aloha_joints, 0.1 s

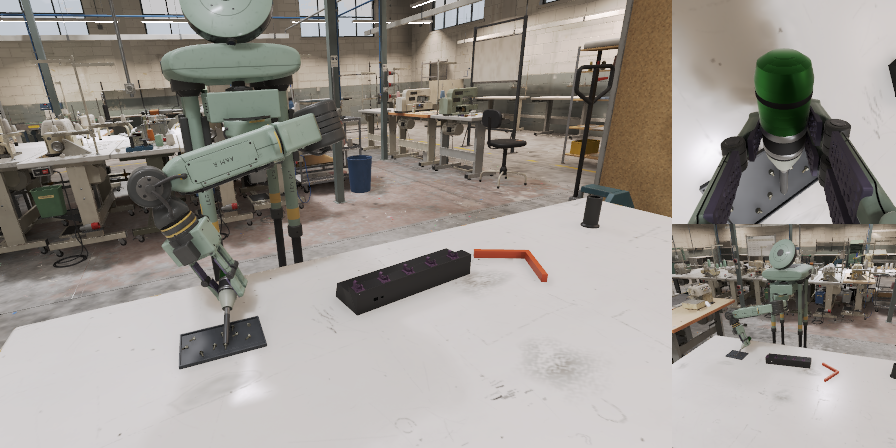R joints -21 106 98 108 82 102 120, 643 -154 61, 4 41 -91, 41 82 39, 37. Torso joints 599. Base. Camera 1355 -198 429, -87 35 -34, 39 92 -6
[-0.371, 1.846, 1.707, 1.879, 1.426, 1.782, 2.103, 0.31, 0.599, 0.000, 0.000, 0.000]

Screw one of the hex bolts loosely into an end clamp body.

[-0.363, 1.844, 1.709, 1.862, 1.423, 1.787, 2.113, 0.17, 0.599, 0.000, 0.000, 0.000]
